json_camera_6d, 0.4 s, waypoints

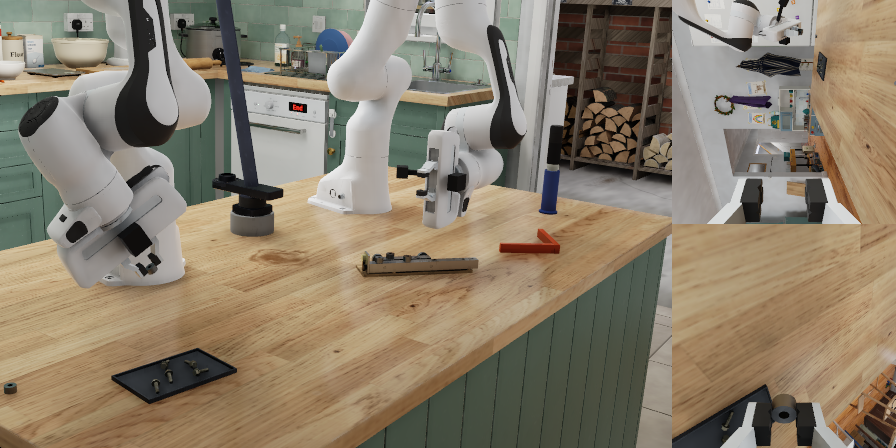R -291 60 1285, 41 75 52, 72 -62 32, 16. L 173 -81 1660, -61 19 -77, -4 96 26, 28. Camera 1295, 3 -96 -27
{"right": {"position": [-0.291, 0.060, 1.285], "rotation": [-0.564, -0.240, 0.790, 0.715, -0.620, 0.322], "gripper": 0.016}, "left": {"position": [0.173, -0.081, 1.660], "rotation": [-0.790, -0.189, 0.583, -0.037, 0.964, 0.262], "gripper": 0.028}}

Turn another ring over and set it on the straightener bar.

{"right": {"position": [-0.185, 0.032, 1.338], "rotation": [-0.629, -0.226, 0.744, 0.541, -0.814, 0.211], "gripper": 0.012}, "left": {"position": [0.104, -0.069, 1.607], "rotation": [-0.792, -0.189, 0.580, -0.036, 0.964, 0.264], "gripper": 0.028}}
